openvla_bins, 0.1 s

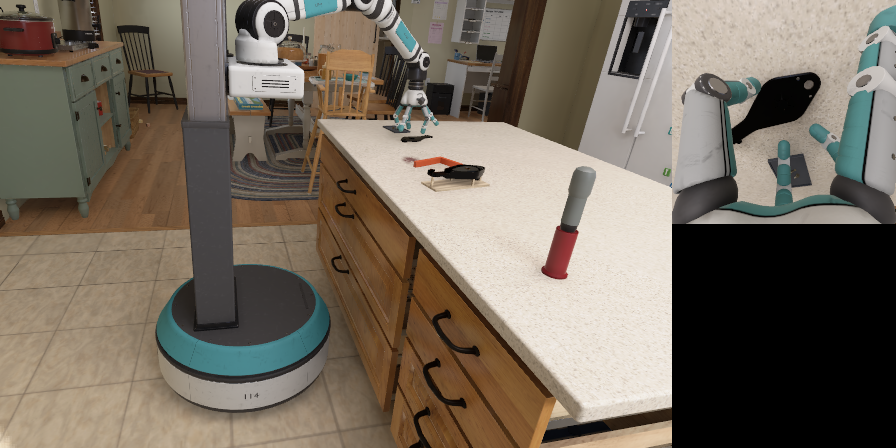R 303 -385 1794, -4 93 37, -67 -30 68, 77, tips 0 -55 147, 111 -36 131, 25 34 144, -25 34 144, -113 -37 129. Base. Camera 1184, 6 -91 -41

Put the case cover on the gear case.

128 128 128 127 129 128 105 128 131 127 128 128 128 127 127 127 129 127 127 128 128 128 128 128 128
